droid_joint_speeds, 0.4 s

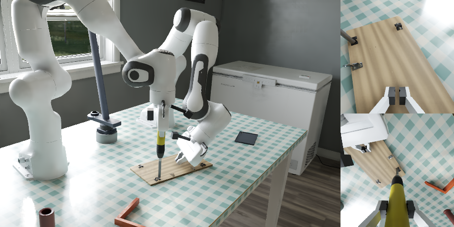R joints 18 -9 14 151 2 37 -10, 423 -136 200, 2 0 -100, 64 -77 1, 29. L joints 12 34 23 128 52 38 36, 412 8 28, -43 -52 -74, -77 64 0, 6. Camera 1085 -1031 635, -55 78 -31, 81 59 5

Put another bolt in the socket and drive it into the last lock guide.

[0.00, 0.02, 0.00, 0.00, -0.01, -0.02, 0.00, 1.00, 0.00, 0.00, 0.00, 0.00, 0.00, 0.00, 0.00, 0.90]
